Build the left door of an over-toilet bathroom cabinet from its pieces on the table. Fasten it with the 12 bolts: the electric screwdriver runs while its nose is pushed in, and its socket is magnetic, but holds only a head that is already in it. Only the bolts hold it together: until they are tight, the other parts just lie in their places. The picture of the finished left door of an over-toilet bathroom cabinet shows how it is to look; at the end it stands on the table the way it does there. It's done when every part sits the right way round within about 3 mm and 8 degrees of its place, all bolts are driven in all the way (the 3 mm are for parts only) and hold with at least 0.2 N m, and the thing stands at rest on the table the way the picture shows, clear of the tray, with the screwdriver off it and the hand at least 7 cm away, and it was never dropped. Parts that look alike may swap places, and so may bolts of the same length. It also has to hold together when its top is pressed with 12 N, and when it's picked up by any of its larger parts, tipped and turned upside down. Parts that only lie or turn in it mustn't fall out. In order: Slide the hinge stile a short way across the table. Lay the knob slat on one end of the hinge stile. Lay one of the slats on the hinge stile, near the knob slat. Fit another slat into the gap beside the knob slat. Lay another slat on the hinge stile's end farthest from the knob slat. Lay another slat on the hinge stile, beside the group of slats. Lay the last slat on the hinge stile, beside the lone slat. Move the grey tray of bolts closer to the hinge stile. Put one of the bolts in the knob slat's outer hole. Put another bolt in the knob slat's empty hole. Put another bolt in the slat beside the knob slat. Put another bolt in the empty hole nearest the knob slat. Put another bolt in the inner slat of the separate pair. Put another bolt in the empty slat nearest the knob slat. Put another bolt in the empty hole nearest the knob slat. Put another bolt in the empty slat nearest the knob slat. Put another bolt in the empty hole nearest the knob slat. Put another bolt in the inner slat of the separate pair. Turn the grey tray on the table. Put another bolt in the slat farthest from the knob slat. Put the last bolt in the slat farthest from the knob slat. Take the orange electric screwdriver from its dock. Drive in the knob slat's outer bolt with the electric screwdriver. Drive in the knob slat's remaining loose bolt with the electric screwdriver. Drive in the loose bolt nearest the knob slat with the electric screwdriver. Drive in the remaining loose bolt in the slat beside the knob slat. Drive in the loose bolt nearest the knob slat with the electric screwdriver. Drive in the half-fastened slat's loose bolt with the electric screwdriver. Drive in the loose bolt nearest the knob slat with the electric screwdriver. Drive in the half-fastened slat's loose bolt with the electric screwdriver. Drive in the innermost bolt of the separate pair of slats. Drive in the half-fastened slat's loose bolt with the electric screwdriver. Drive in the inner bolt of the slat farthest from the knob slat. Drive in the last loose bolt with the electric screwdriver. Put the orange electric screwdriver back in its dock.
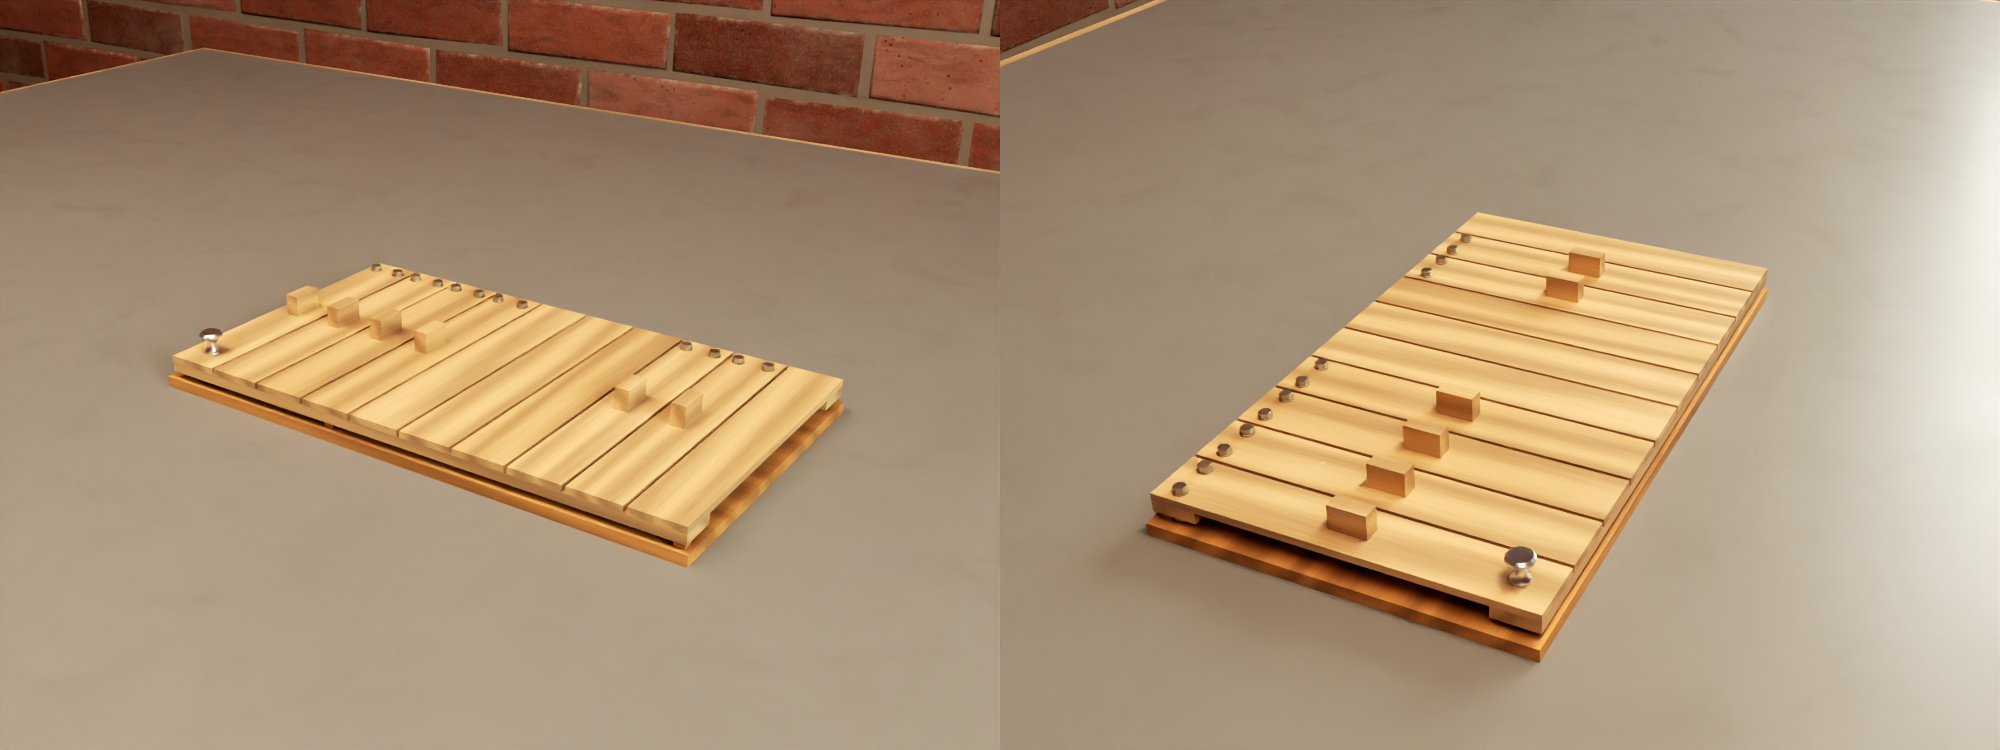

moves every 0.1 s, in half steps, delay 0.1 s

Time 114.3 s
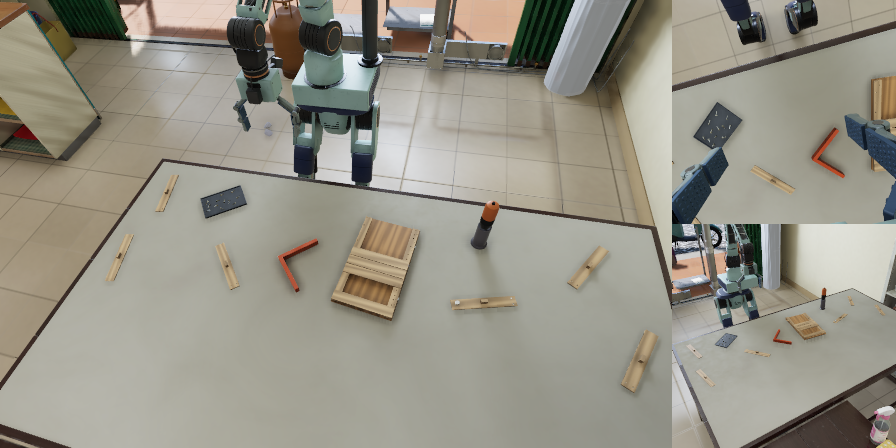C553 R444680471500600500597500475138e469570544

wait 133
R500500500500500500474
R507504494500496500500
R515512486500492500500
R529522473500484500500
R540532460500476500500
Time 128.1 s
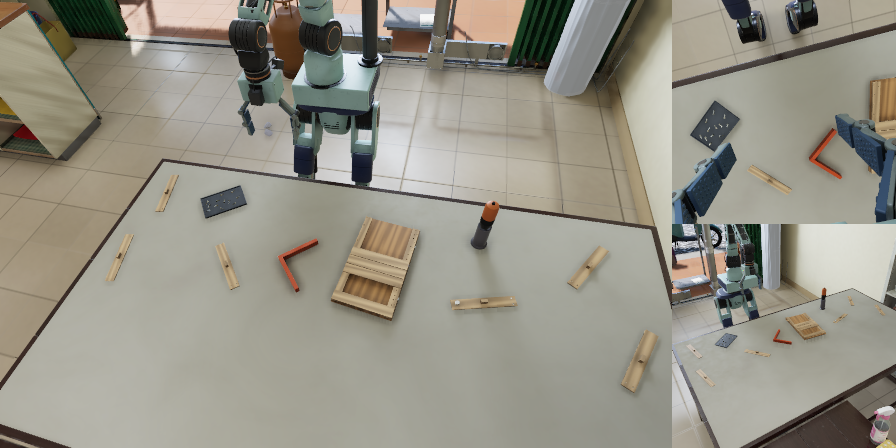C553 R445681470500600500598500478115e469570543

R551540445500468500500
R563548434500462500500
R568550429498460500500
R568550431498460500500
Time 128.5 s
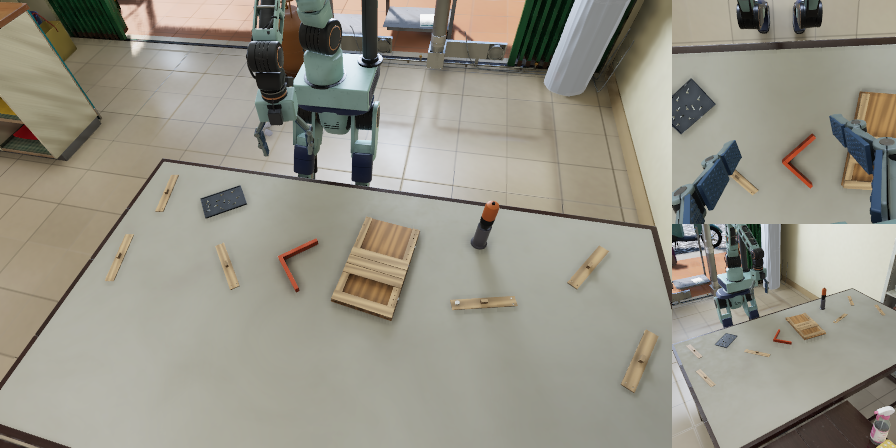C553 R458691457500600501600500505112e465575527

R564548432498460499500
R564548432500460498500
R564550432500460500500
R569552433498460500500
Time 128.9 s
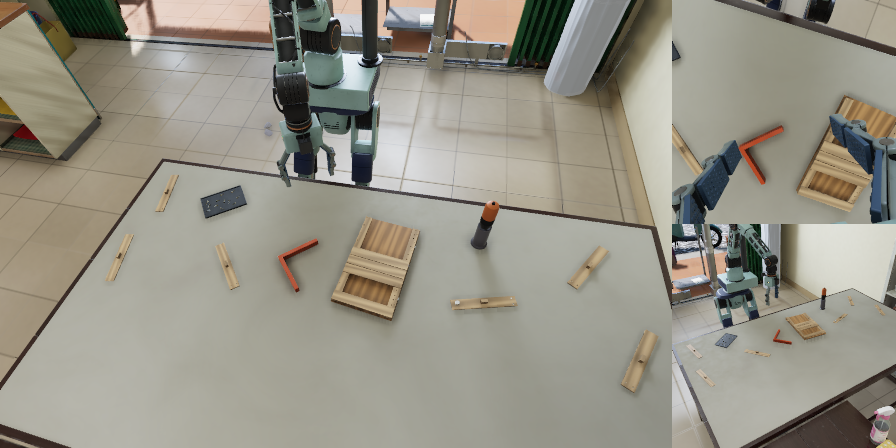C553 R470700443500600501595500532112e463582515

R567552433498460499500
R564554430498460499500
R563556428498460500500
R564554430496460501500
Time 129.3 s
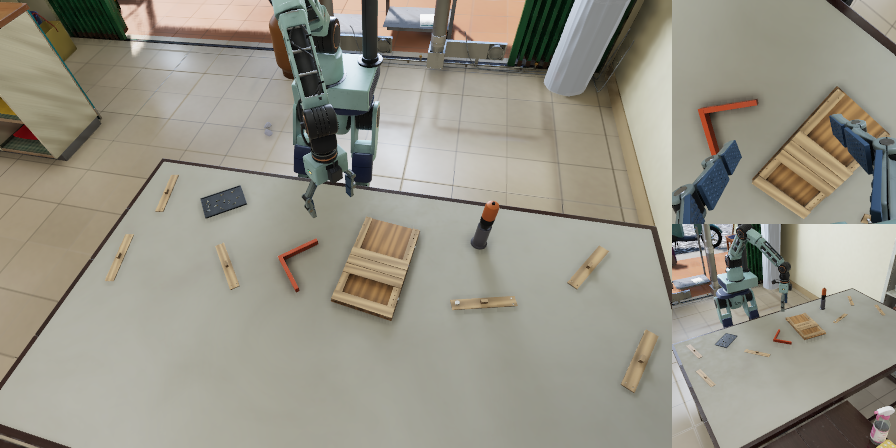C553 R484712428500600501581499559112e465594497

R566552431496458499500
R564550432498460499500
R563552434498462499500
R557552437498464500500
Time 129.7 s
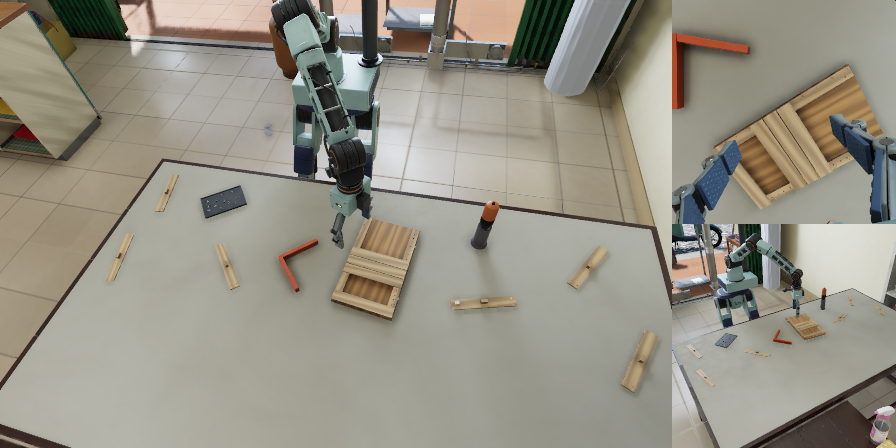C553 R498724413500600501559499581112e472611483

R544548449498472500500
R529544465498482499500
R514532480496490499500
R506518490
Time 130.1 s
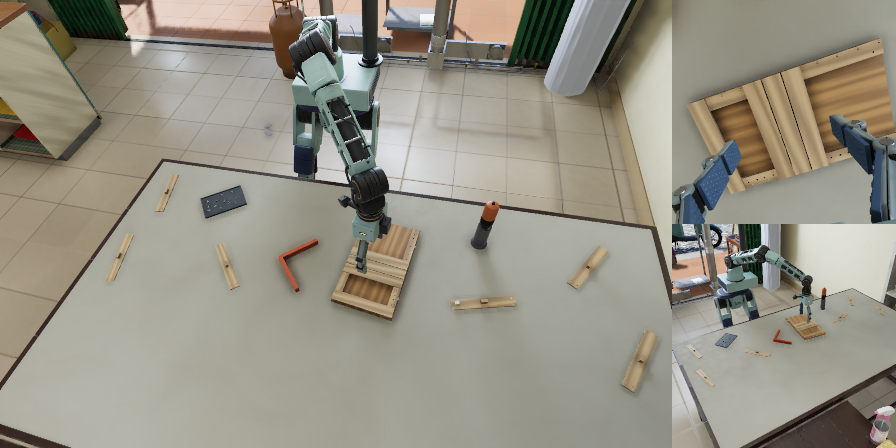C553 R508735402500600501540499592112e479629474

R501506498498498500500
hold
R500500500
hold
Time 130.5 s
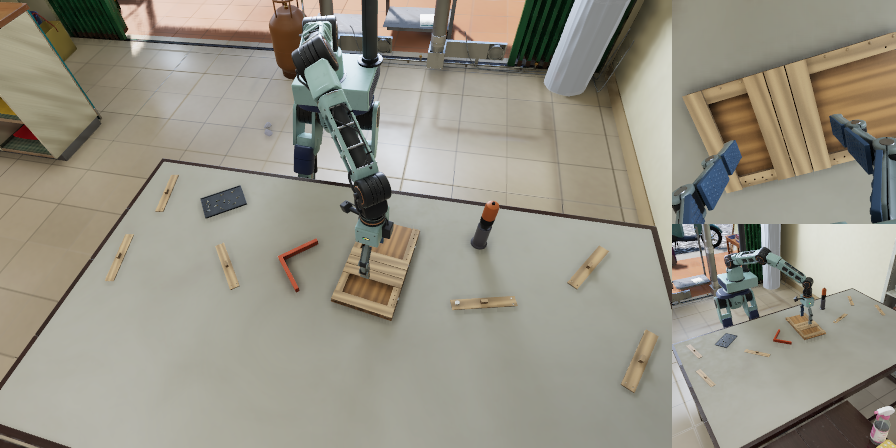C553 R509737401500600500538500593112e480630474

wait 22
R500502500
R502508500
R507518503
R510528506500498500500
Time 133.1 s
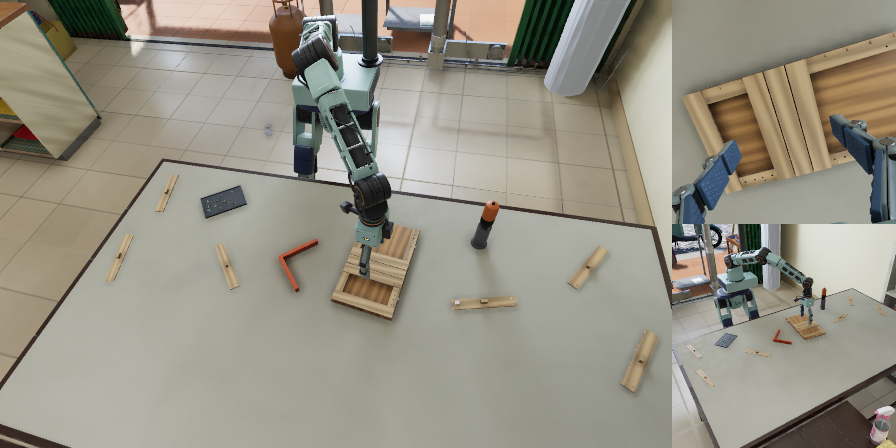C553 R509738400500600500538500593112e480631473

R508536506
R507540503500498500500
R508536500
R507530503
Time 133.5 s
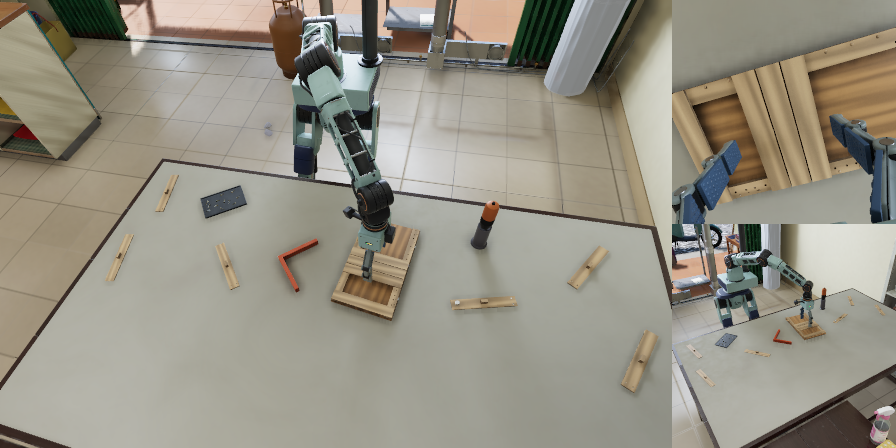C553 R511745401500600500537500593112e481635472

R502520501
R500512500
R500506498
hold
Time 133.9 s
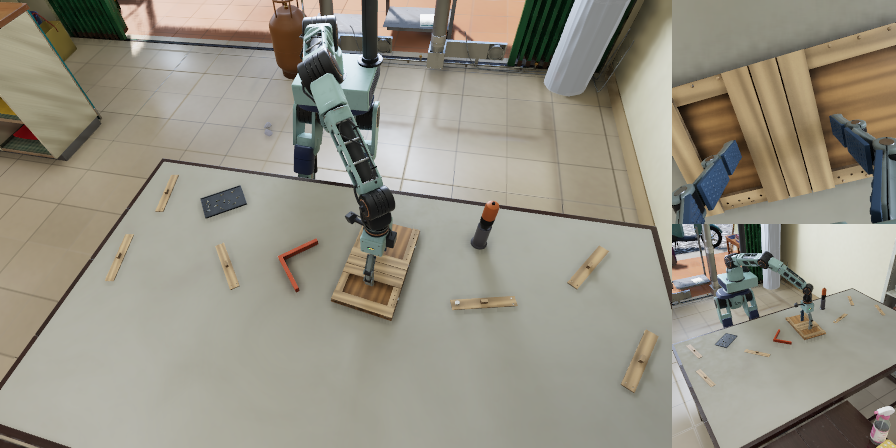C553 R512750402500600500536500593112e482638472

R500500500
R500500500500500500468
hold
hold
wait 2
